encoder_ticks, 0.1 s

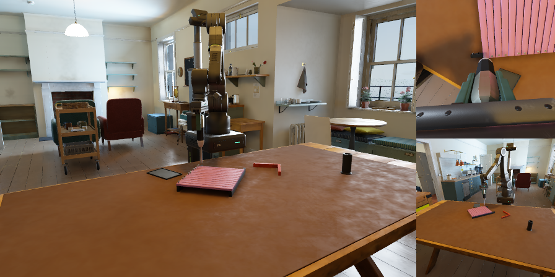R joints 36 25 106 0 49 -78, 324 -273 221, 0 0 -100, 67 -75 0, 33. Torso joints 490. Base. Camera 1463 -921 415, -84 51 -19, 52 85 -1
2457,2333,3259,2052,2602,1163,33,490,0,0,2048

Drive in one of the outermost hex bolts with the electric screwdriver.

2468,2335,3259,2052,2599,1153,0,490,0,0,2048
